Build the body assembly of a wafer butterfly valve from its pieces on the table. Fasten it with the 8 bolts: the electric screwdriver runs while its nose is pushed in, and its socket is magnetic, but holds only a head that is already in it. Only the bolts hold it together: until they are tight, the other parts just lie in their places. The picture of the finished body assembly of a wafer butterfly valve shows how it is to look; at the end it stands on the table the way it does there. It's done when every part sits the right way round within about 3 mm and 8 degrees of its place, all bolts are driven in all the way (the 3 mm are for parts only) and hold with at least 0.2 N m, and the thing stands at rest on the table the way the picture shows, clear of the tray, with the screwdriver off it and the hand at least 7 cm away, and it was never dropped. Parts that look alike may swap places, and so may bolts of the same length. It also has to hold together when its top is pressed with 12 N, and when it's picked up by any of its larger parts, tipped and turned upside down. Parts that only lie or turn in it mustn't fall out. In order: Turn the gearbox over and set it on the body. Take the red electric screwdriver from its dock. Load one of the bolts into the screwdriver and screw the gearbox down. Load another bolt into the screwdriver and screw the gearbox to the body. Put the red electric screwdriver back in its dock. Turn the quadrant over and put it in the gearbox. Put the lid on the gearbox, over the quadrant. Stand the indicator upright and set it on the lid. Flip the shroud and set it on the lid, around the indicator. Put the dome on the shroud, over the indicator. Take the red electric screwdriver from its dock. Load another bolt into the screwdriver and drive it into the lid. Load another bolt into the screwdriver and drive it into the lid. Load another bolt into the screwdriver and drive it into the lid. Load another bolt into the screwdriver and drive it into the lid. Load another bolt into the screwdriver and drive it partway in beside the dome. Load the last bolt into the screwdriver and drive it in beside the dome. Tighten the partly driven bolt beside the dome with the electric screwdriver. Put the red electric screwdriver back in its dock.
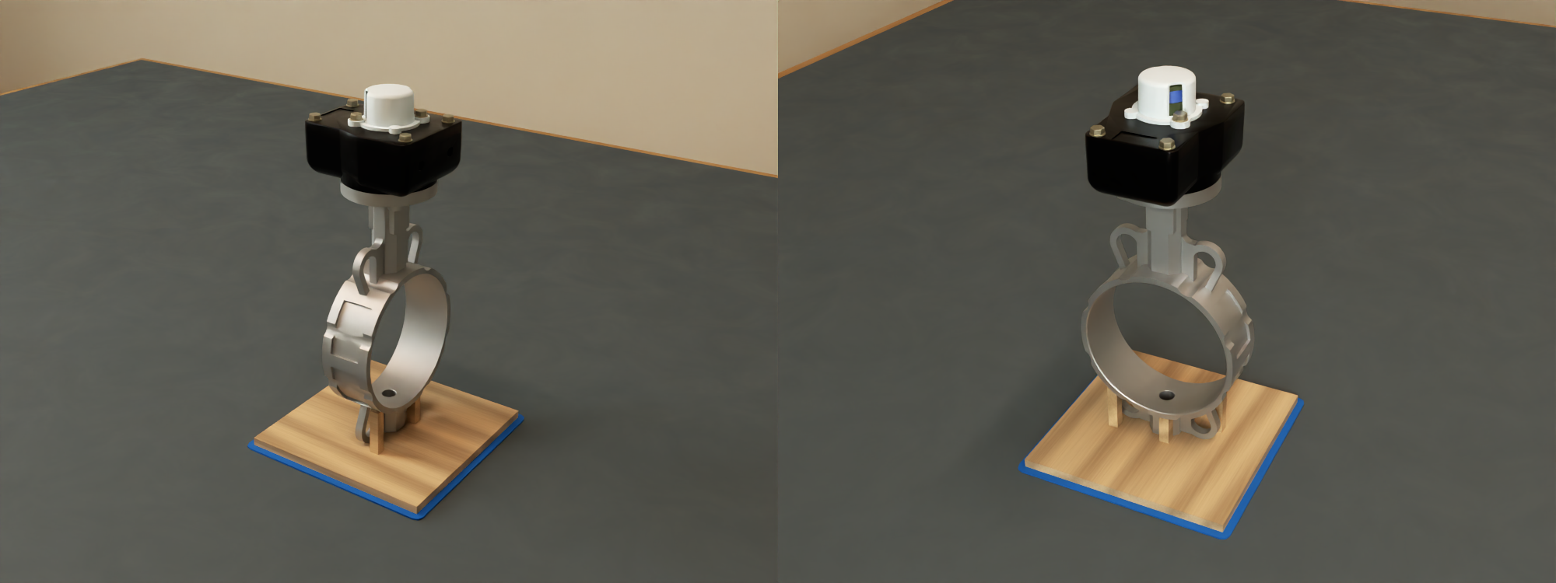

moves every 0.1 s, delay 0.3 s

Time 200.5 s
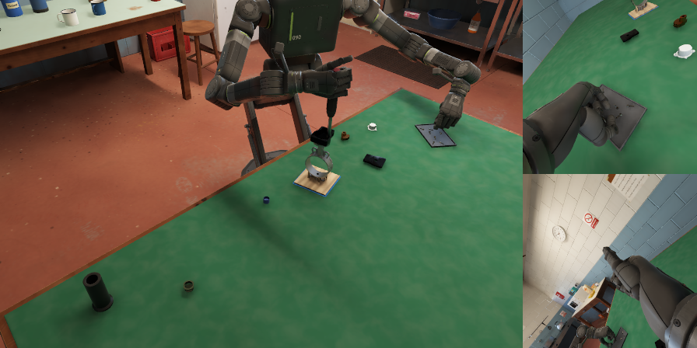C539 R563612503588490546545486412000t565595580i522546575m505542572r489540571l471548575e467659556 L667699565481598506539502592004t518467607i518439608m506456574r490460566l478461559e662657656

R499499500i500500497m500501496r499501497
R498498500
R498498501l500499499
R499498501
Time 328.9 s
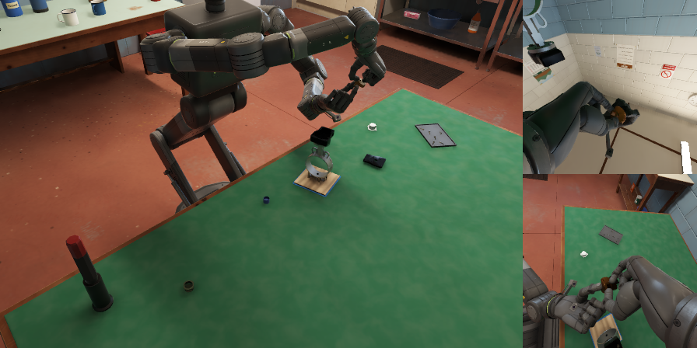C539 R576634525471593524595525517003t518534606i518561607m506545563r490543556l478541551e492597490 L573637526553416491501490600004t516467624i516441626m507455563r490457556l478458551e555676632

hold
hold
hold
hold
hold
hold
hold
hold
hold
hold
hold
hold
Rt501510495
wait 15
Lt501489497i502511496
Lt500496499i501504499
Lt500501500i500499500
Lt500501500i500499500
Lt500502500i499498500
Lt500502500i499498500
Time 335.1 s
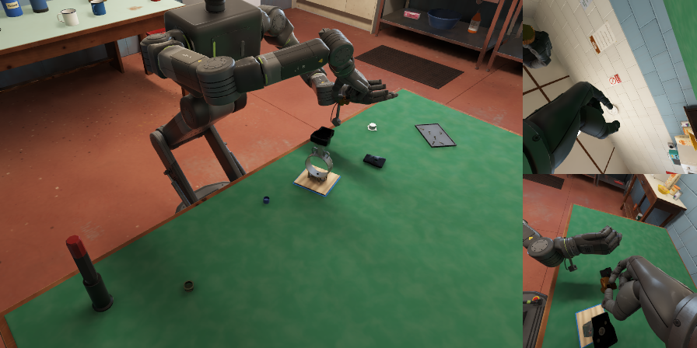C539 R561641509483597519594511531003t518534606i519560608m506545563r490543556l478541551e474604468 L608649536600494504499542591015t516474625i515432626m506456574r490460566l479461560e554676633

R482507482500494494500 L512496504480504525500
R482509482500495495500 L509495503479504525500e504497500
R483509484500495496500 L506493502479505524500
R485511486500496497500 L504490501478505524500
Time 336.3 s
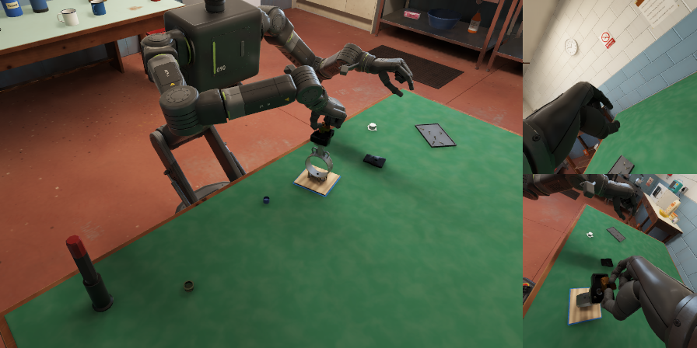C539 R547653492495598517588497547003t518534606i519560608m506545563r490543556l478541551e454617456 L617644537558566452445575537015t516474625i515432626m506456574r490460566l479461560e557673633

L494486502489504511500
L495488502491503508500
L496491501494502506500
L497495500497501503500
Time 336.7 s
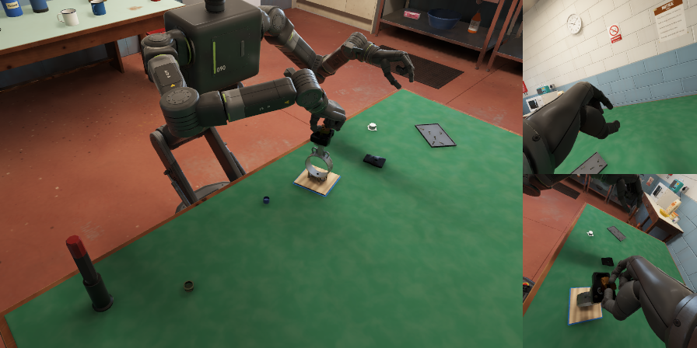C539 R547655492495599516588497547003t518534606i519560608m506545563r490543556l478541551e453618456 L615637536537564432430567525015t516474625i515432626m506456574r490460566l479461560e558672633

hold
hold
L499498500500500500500
hold
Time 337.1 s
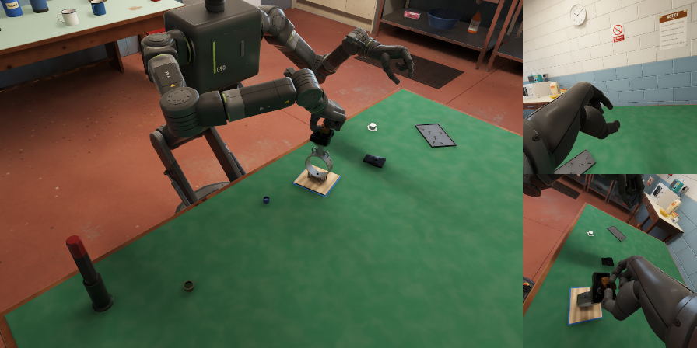C539 R547655492495598516588497547003t518534606i519560608m506545563r490543556l478541551e453618456 L613633537529560425425563521015t516474625i515432626m506456574r490460566l479461560e558672633

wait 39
R499500501497500499500
R499501502494500498500
R499502503492500498500
R499502503492500498500
R499504503493500499500
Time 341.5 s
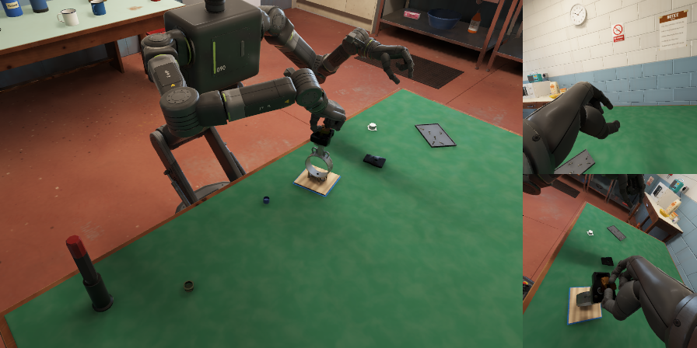C539 R547655492495599514588497547003t518534606i519560608m506545563r490543556l478541551e453618456 L613633536529560425425562521015t516474625i515432626m506456574r490460566l479461560e558672633

R499504502494500500500
R499504501495500500500
R499503501496500500500
R499503501497500499500
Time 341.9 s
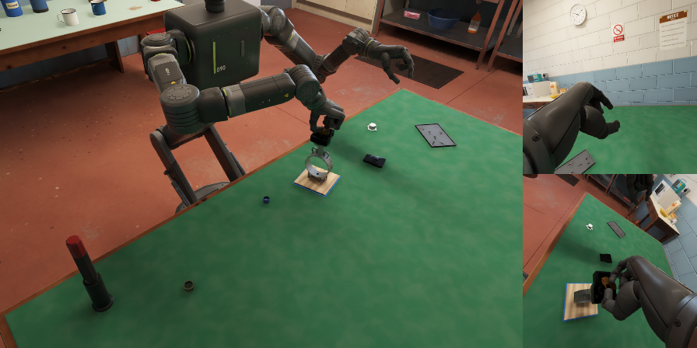C539 R547657493497600504588501547003t518534606i519560608m506545563r490543556l478541551e454616456 L613633537529560425425562521015t516474625i515432626m506456574r490460566l479461560e558672633

R499502501497500499500
R499501501
R500500500
hold
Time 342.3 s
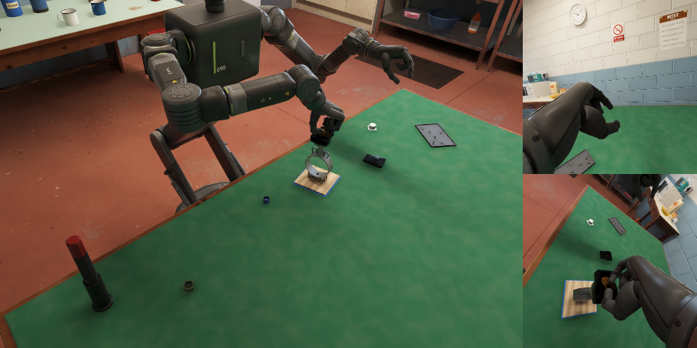C539 R547659493498600499588503547003t518534606i519560608m506545563r490543556l478541551e455615456 L613633536529560425425562521015t516474625i515432626m506456574r490460566l479461560e558672633

hold
R498499500
hold
hold
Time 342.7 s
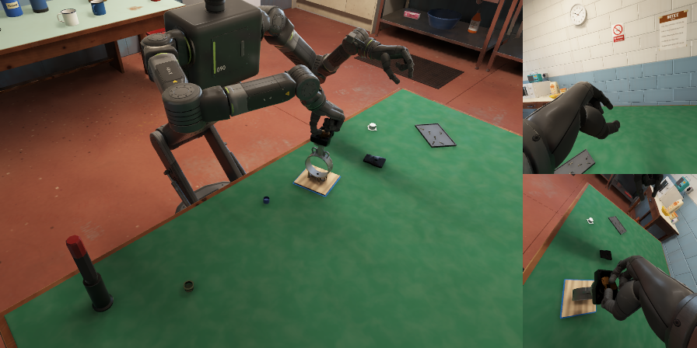C539 R547660493498600497588503547003t518534606i519560608m506545563r490543556l478541551e455616456 L613633537529560425425562521015t516474625i515432626m506456574r490460566l479461560e558672633

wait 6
Ri501490494
hold
hold
Ri502490495
hold
hold
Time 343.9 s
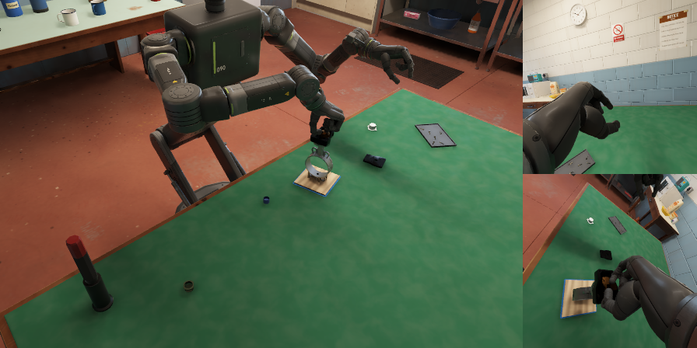C539 R547660493498600497588503547003t519534606i518560607m506545563r490543556l478541551e455616456 L613633536529560425425562521015t516474625i515432626m506456574r490460566l479461560e558672633

hold
hold
hold
Ri502490494
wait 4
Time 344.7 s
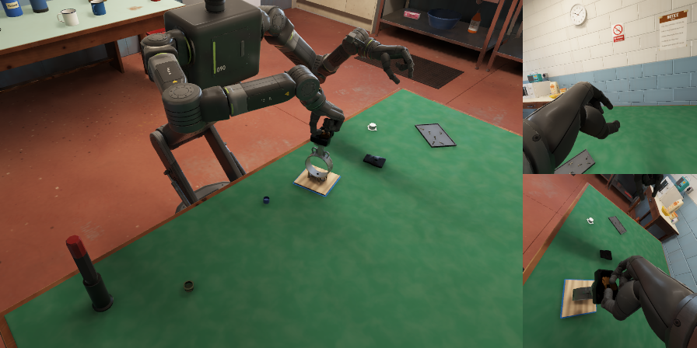C539 R547660493498600497588503547003t519534606i518560608m506545563r490543556l478541551e455616456 L613633536529560425425562521015t516474625i515432626m506456574r490460566l479461560e558672633

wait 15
R499499500
hold
R499500500t500510495
hold
R499500501
hold
hold
R498499501502500500500
R498499500504500500500
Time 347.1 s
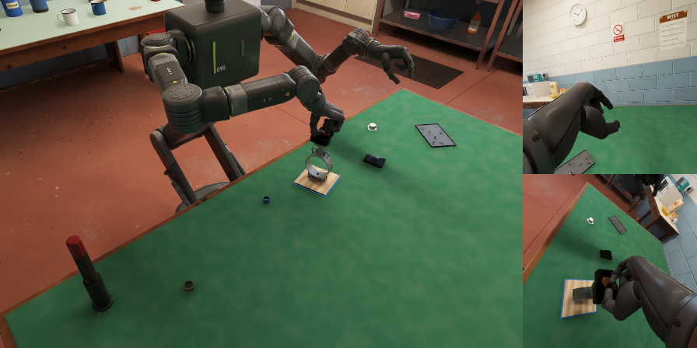C539 R547660493498600497588503547003t518534606i518560608m506545563r490543556l478541551e455616456 L613633536529560425425562521015t516474625i515432626m506456574r490460566l479461560e558672633

R499499498505500500500
R499500498505500500500
R499500499506500500500
R499500499506500500500
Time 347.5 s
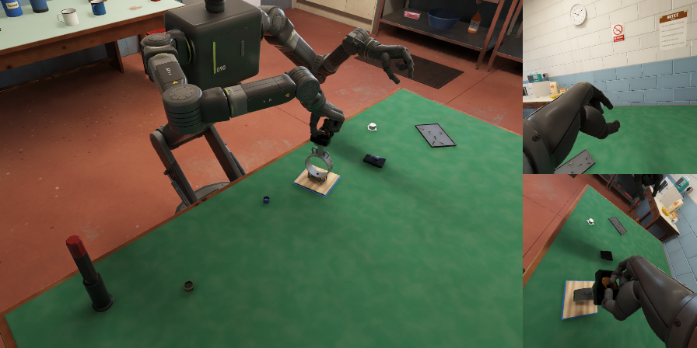C539 R547660493498600500588502547003t518534606i518560608m506545563r490543556l478541551e455617456 L613633537529560425425562521015t516474625i515432626m506456574r490460566l479461560e558672633

R499500498505500500500
R498500499504500500500
R499500499504500500500
R499500499503500500500
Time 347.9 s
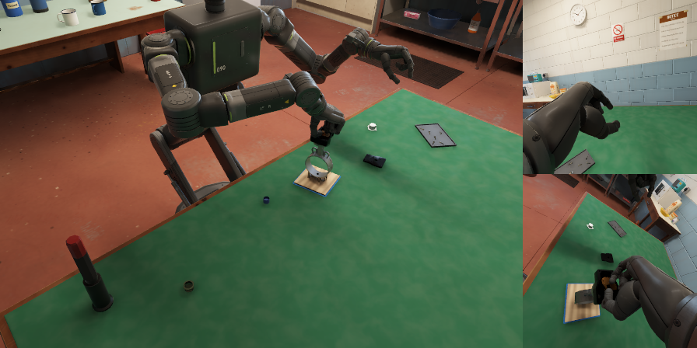C539 R548661493497600508588499547003t518534606i518560608m506545563r490543556l478541551e454619456 L613633536529560425425562521015t516474625i515432626m506456574r490460566l479461560e558672633

R499500499502500500500
R499500500
hold
R499500500
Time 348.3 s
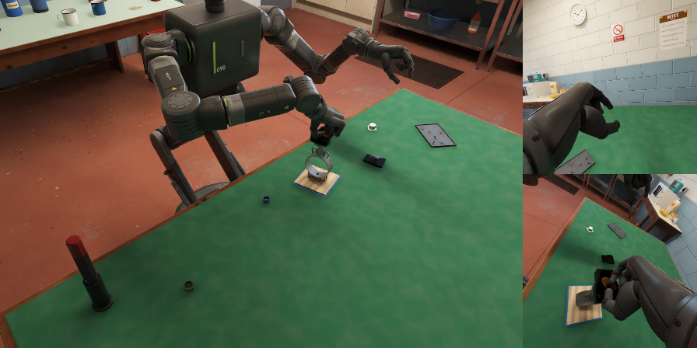C539 R548661492497599513588497547003t518534606i518560608m506545563r490543556l478541551e453621456 L613633537529560425425562521015t516474625i515432626m506456574r490460566l479461560e558672633

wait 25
Rt501504498i501495497
Rt500499500i500500501
Ri500501500
Rt500498500i500502500
R498500500t500497500i500503499
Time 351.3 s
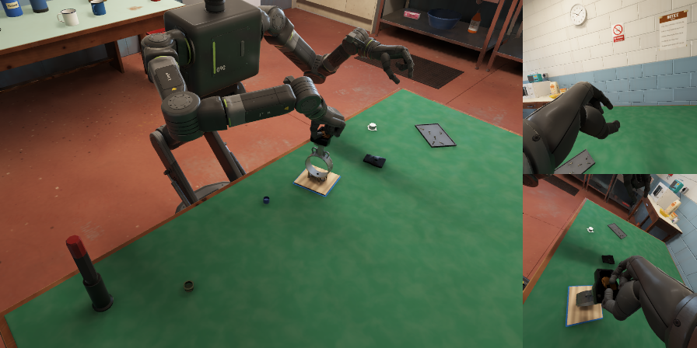C539 R548661492497599514588496547003t518534606i518560608m506545563r490543556l478541551e454621456 L613633537529560425425562521015t516474625i515432626m506456574r490460566l479461560e558672633

Ri500503500
Rt500496501
hold
Rt500496502
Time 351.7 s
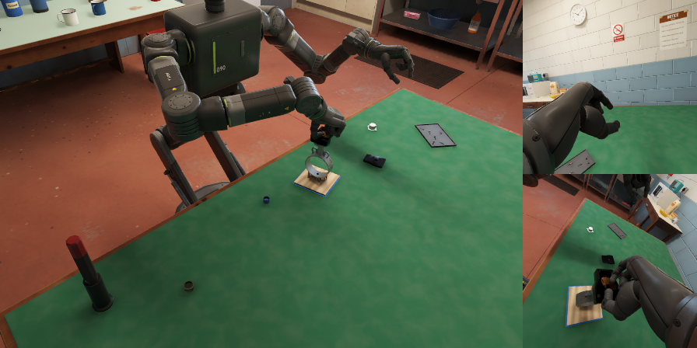C539 R548661492497599514588496547005t518533606i518561608m506545563r490543556l478541551e454622456 L613633537529560425425562521015t516474625i515432626m506456574r490460566l479461560e558672633

hold
R498497500
R498491499t500497502
R498482499e500489499
R498475500t500501500m500499504r500499502l500499502
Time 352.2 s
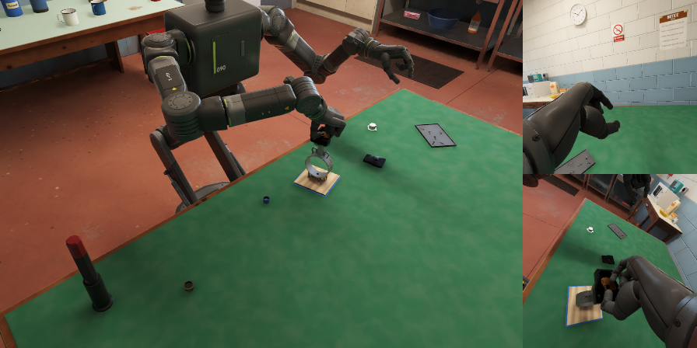C539 R548661492497599514588496547008t518531605i518564608m506545563r490543556l478541551e454621456 L613633537529560425425562521015t516474625i515432626m506456574r490460566l479461560e558672633

R499474501m500500506r500498506l501498505
R499477501m500500506r500499504l500499504
R499484500m500500506r500497504
R498492500m500499505r500498504l500500502
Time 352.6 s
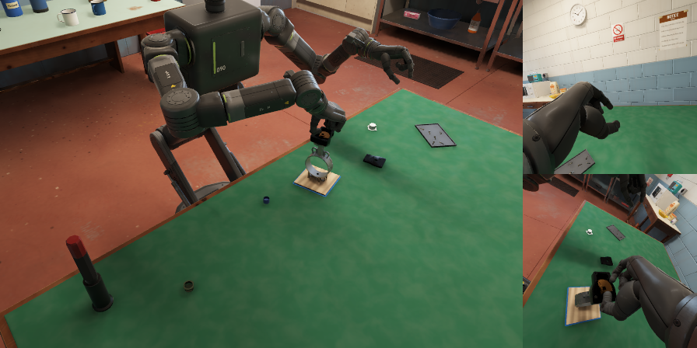C539 R547655492497599514588496547011t518528607i518564608m506544564r490543556l478541551e453618456 L613633536529560425425562521015t516474625i515432626m506456574r490460566l479461560e558672633

Ri499501500m500499504 L498499500
hold
R499499500r500501502l500500502
hold
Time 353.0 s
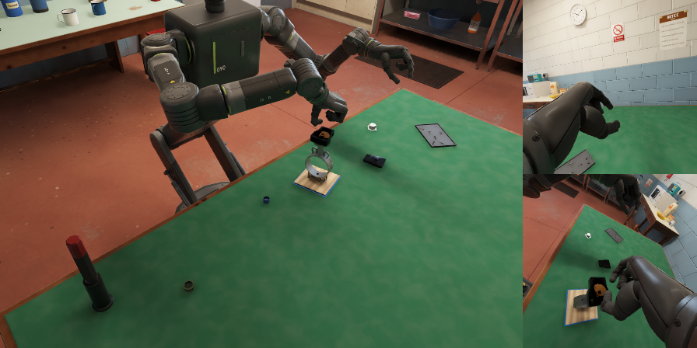C539 R547649492497599514588496547009t518530607i518564608m506544572r490539562l478540556e454615456 L613633537529560425425562521015t516474625i515432626m506456574r490460566l479461560e558672633

hold
Rl501499502
hold
hold
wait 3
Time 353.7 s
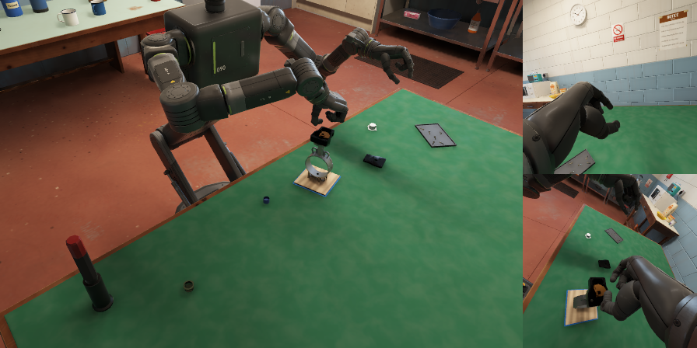C539 R548649492497599514588496547009t518530607i518565608m506543574r490540566l479539559e454615456 L613633537529560425425562521015t516474625i515432626m506456574r490460566l479461560e558672633

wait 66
Lt499501500i500498500
Lt499508501i500490501m500499507
Lt499521502i501479501m499491530
Lt500531500i504471500m498463547
Lt501530497i505473497m498447540
Li506483497m501452520
Li505493498m502472504
Lt500503499m502485500
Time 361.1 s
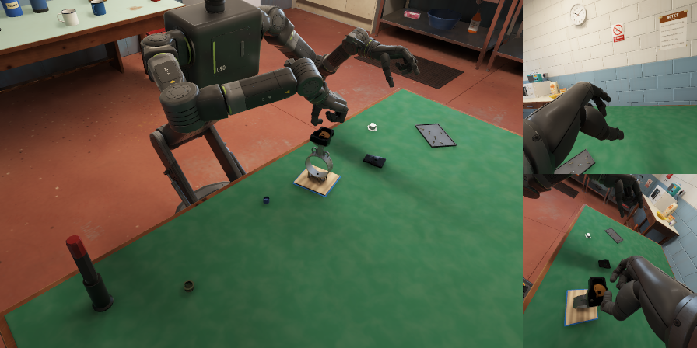C539 R548649492497599514588496547009t518530607i518565608m506543574r490540566l479539560e454615456 L613633537529560425425562521062t515499626i518406627m505437615r490460566l479461560e558672633

hold
Lm500496500
hold
hold
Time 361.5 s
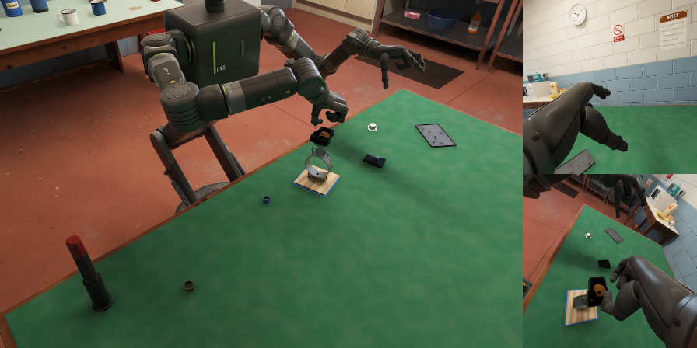C539 R548649492497599514588496547009t518530607i518565608m506543574r490540566l479539560e454615456 L613633537529560425425562521096t515512623i523396625m506398625r490460566l479461560e558672633

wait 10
R498495500 L498501499501500500500t500491501i500505500m500505500
R498486498 L496509496503500501500t500490501i500510500m500511500
R495478493501502498500 L494518492506500502500t500491501i500509500m500511500
R488475485501506496500 L491527489511500504500t500491502i500500499m500503501
R480478477502511494500e466493490 L489533486515500505500t500477501i500506501m500509500r500500497l500499498
R473483471502515491500 L489536484518500506500t499500500i500501500m500502500r499500500l500499500
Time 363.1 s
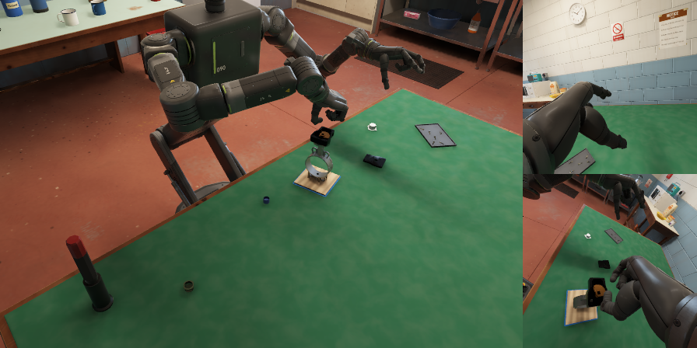C539 R547648492497599514588496547009t518530607i518565608m506543574r490540566l479539560e454614456 L613634536529561426425562522095t515507624i523399626m506396625r490460566l479461560e558672633

R470489468503517490500 L489538483519500507500t500506499r500500501
R469494469503518490500 L490537484520500508500l500500501
R470496470503520489500 L490537485521500508500
R471497471503520488500e445504501 L491537485521500507500
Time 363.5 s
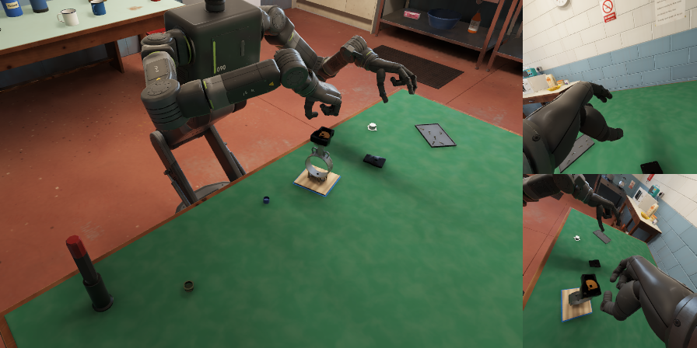C539 R541638484507599516593488534009t518530607i518565608m506543574r490540566l479539560e442612452 L609649531524576439420551533065t515489626i523408626m506408625r490460564l479461558e560672629

R472497472503520488500 L490537484521500507500
R472498472503520489500 L490538484520500507500
R472499473503521489500 L490538484519500507500
R473498473503521488500 L492536485517500506500
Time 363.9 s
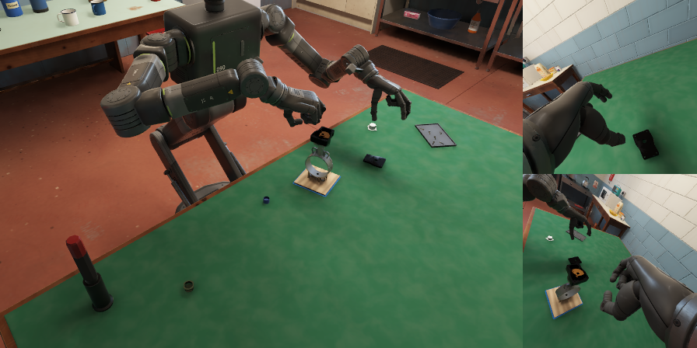C539 R532637472524596516596474511009t518530607i518565608m506543574r490540566l479539560e419615451 L606663526515590460416533543079t515501625i524406626m506406625r490460566l478461559e564671620

R473497474503521488500 L493533487514500505500
R472497474503521488500 L494530491511500504500
R473498475503521488500 L495525495507500503500
R473499475503521488500 L498519498
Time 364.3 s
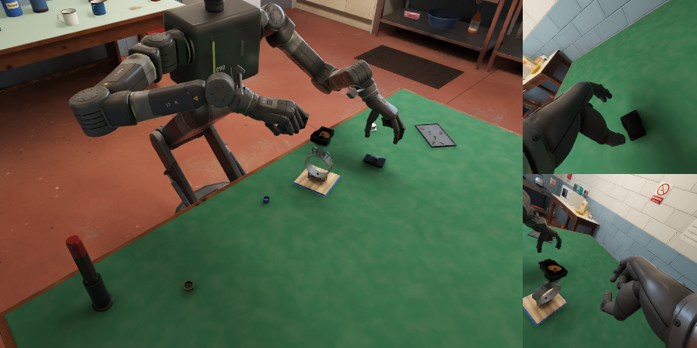C539 R520636459545589509588457479009t518530607i518565608m506543574r490540566l479539560e400617454 L601681520505599489414509550080t515501625i524406626m506406625r490460566l478461559e565671607

R474498475503521488500 L499514500
R474498474503521488500 L500507501
R474498473503520488500
R472498473503520489500
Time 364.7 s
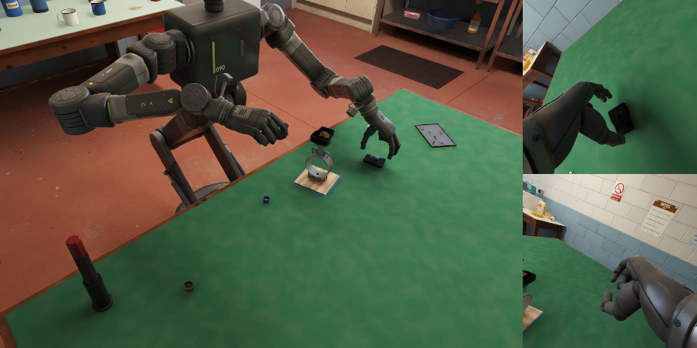C539 R510635447561580497569445453009t518530607i518565608m506543574r490540566l479539560e386619460 L599692517500600501414500550080t515501625i524406626m506406625r490460566l478461559e564672602

R473498473503518490500
R475497475502516490500
R477497477502514492500
R480498481502512493500
